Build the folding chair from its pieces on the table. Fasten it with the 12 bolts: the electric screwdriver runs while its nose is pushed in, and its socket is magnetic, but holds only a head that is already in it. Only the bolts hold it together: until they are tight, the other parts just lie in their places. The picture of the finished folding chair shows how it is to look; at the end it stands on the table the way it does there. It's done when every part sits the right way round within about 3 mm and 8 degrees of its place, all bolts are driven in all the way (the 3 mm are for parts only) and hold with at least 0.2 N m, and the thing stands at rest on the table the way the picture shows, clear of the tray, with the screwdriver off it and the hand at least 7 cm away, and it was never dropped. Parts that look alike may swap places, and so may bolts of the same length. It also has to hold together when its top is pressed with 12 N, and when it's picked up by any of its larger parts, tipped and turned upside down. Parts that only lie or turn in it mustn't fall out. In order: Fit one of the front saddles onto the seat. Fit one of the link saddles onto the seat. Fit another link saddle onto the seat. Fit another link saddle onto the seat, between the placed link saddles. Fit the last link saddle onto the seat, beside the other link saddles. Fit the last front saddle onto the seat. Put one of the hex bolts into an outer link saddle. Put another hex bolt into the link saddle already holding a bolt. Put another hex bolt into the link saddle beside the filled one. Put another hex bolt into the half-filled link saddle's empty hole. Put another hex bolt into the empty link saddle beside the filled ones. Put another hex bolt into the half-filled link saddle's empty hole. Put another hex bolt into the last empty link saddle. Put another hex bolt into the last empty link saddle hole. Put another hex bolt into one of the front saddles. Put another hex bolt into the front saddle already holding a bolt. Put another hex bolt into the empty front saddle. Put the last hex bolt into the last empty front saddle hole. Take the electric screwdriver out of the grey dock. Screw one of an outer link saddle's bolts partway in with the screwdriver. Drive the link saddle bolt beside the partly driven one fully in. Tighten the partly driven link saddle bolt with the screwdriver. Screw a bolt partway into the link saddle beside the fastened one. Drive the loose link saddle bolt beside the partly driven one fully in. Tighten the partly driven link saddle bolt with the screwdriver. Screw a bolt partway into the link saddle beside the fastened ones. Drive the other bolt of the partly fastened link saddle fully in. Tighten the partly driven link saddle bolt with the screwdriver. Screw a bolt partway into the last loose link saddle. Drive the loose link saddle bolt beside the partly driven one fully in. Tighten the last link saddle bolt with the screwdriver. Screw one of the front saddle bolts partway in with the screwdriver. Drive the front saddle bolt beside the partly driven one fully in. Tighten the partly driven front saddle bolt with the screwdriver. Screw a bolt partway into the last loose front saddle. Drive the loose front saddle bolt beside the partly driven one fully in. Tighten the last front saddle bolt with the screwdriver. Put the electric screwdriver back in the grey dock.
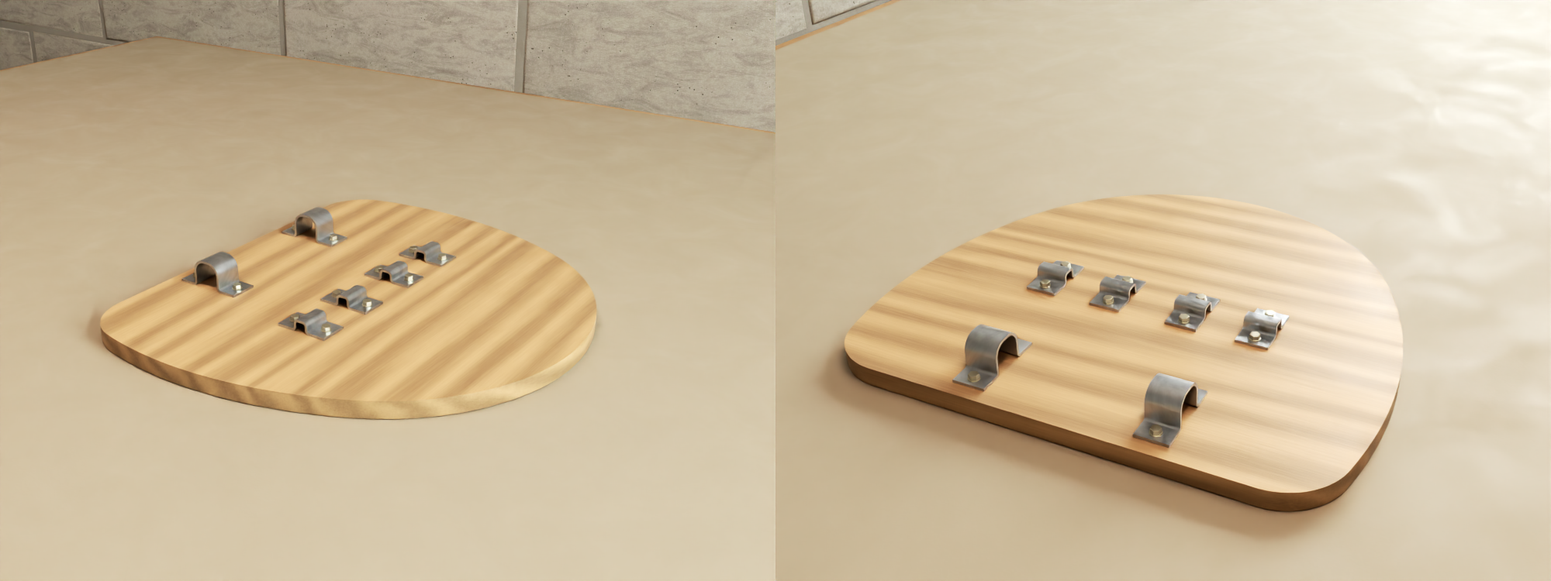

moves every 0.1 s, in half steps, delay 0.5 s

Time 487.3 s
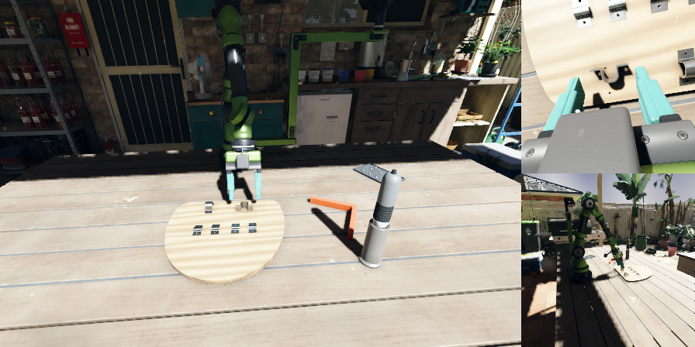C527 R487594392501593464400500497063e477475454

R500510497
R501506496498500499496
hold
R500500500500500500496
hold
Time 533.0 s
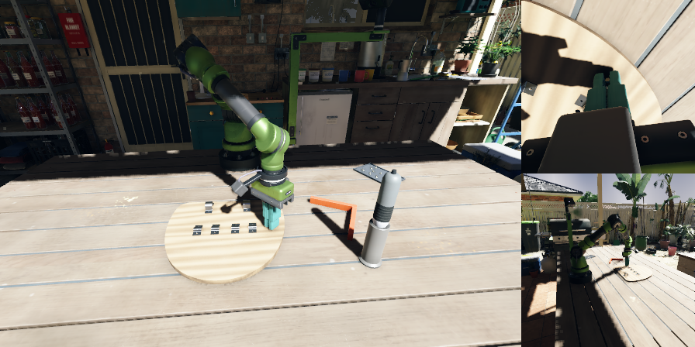C527 R504600370500600499571500430006e457503417

hold
hold
hold
hold
hold
R500500500500500500522
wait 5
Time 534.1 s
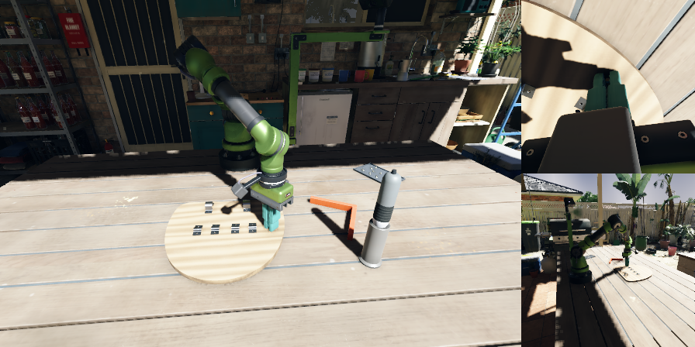C527 R504601370500600499571500430006e457503417

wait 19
R500496500499500502500
R498494499493500508503
R495490496480500520500
R492488493467500532500
R492488493455498545500
R495488496448498553503e605472517
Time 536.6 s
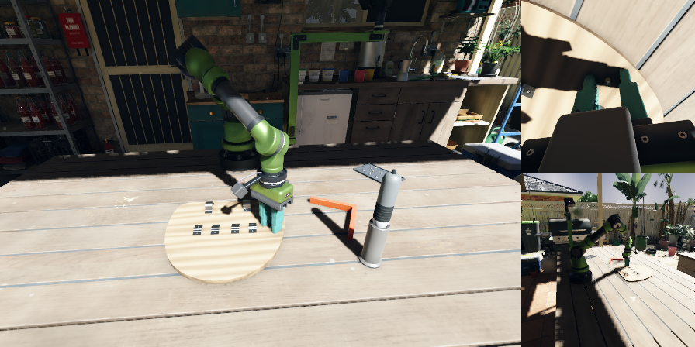C527 R504601370500600499571500429028e457503417

R498488499444498555497
R502490501444498555500
R504492501445498553500
R504496501448498547500
R504496501460498537500
